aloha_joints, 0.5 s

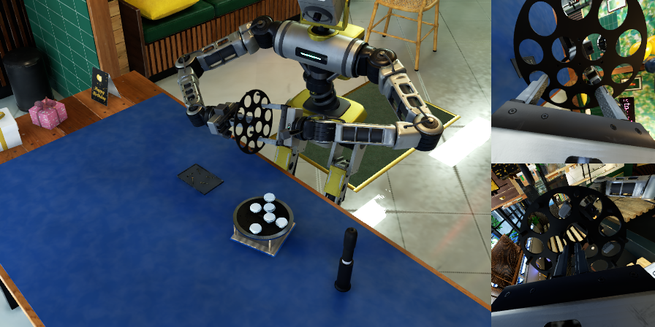R joints 57 45 -69 97 -1 44 81, 447 -16 350, 0 97 25, -99 -4 12, 9. L joints 73 52 -76 111 -39 37 -4, 410 9 335, -1 -97 -24, -50 -21 84, 90. Torso joints 431. Base. Camera 1542 733 1280, -63 -44 -64, -57 82 -1
[1.267, 0.907, -1.327, 1.942, -0.679, 0.648, -0.068, 0.82, 1.002, 0.788, -1.210, 1.697, -0.012, 0.775, 1.410, 0.08, 0.431, 0.000, 0.000, 0.000]

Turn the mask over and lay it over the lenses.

[1.267, 0.907, -1.326, 1.944, -0.679, 0.648, -0.067, 0.73, 1.000, 0.787, -1.210, 1.695, -0.013, 0.773, 1.407, 0.24, 0.431, 0.000, 0.000, 0.000]
